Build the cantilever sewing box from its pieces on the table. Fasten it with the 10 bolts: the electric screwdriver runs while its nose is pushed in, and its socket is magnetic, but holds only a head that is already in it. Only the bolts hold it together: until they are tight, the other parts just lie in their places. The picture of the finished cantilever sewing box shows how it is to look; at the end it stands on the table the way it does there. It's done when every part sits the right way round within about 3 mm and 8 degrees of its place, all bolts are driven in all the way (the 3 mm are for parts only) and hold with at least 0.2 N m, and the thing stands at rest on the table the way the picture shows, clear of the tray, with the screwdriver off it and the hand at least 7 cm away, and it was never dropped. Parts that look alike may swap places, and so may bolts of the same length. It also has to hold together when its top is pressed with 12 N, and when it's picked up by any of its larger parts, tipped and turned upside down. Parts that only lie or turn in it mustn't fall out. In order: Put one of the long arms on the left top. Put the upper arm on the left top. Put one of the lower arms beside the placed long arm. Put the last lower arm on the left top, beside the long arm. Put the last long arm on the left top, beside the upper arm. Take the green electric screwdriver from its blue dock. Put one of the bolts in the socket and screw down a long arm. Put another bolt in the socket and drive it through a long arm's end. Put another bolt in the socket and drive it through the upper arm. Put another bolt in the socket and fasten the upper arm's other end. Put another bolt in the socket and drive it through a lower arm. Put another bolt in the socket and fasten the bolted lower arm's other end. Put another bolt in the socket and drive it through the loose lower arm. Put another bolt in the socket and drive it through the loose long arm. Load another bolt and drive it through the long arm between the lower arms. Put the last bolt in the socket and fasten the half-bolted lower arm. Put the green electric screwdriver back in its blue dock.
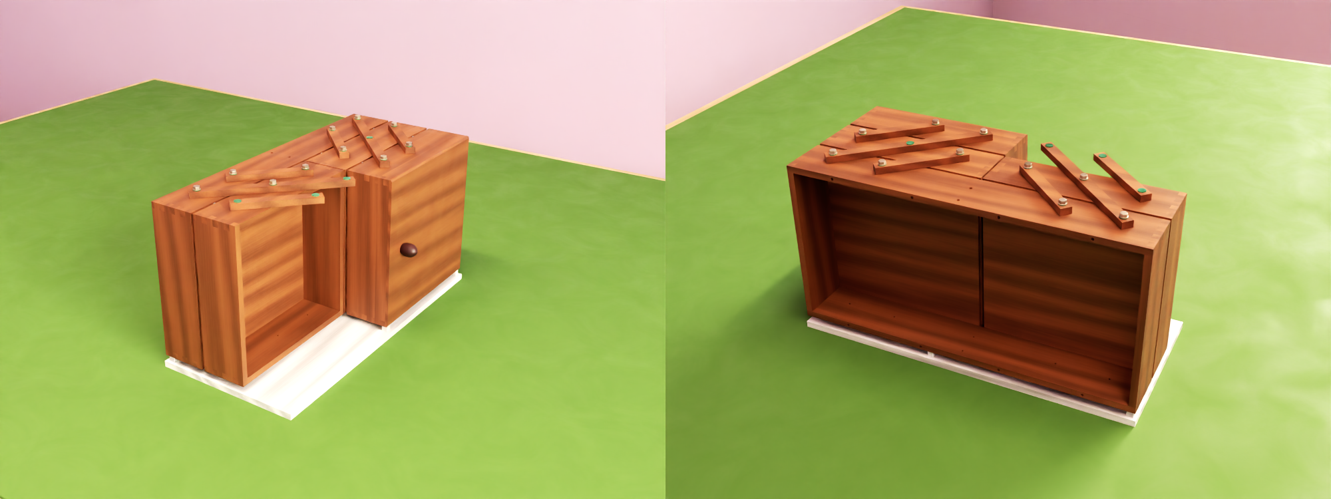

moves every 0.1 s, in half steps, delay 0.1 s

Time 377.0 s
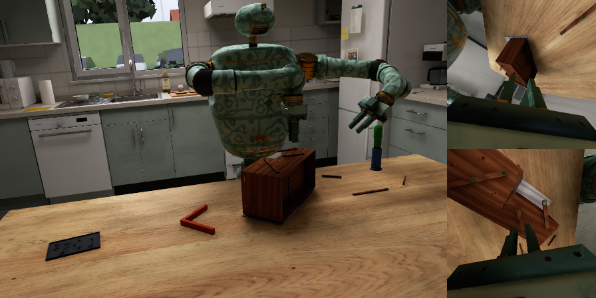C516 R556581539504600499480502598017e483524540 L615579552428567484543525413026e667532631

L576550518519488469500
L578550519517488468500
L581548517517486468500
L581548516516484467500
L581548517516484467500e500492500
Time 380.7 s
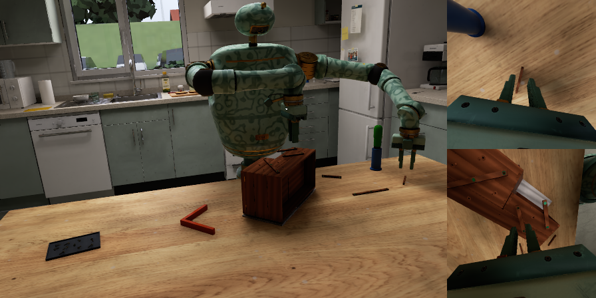C516 R556581538504600499480502598017e483524540 L671624565502600501584499446026e666536630

L501526504
L501538504
L499538502500502500506
L499534502
L499528502
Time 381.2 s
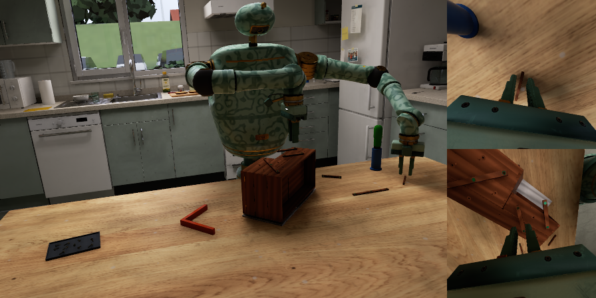C516 R556581538504600499480502598017e483524540 L671631565502600501584499445022e666539628

L499520502
hold
hold
hold
L499498502500500500478
hold
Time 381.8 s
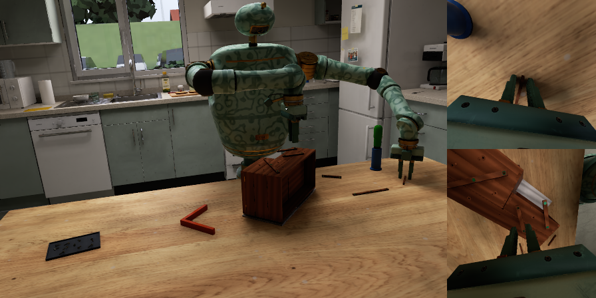C516 R556581538504600499480502598017e483524540 L671635565502600501584499445022e665541627

hold
L500500500
hold
hold
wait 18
R497494501499494497510 L498488499500502500500
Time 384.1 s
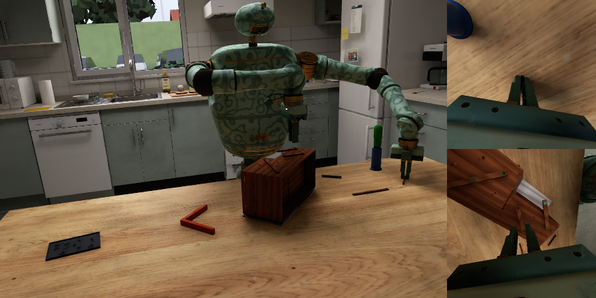C516 R556581538504600499480502598017e483524540 L671635565502600501584499445006e665541627

R493484502501484492500 L496464499499506502500
R489472502503474486500 L485440495499514504500
R486464504501468484500 L465424490497524508500
R486462504500466483500 L447426488497532509500
R484464503498466482500 L439438487496536511500
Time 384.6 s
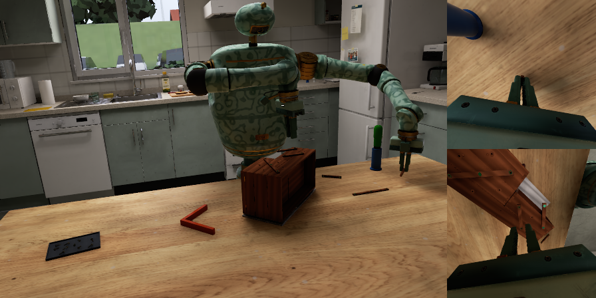C516 R554576539512599501464503593017e477523539 L668624564500600500578500437006e666536630

R483464505498466480500 L433448485495538513500
R482464504498464480500 L433452485495538513500
R482464502498464482500 L433452485494538513500
R485462501496466482500 L432452487494538513500
R484464503494468481500 L432454487492536512500e501486492
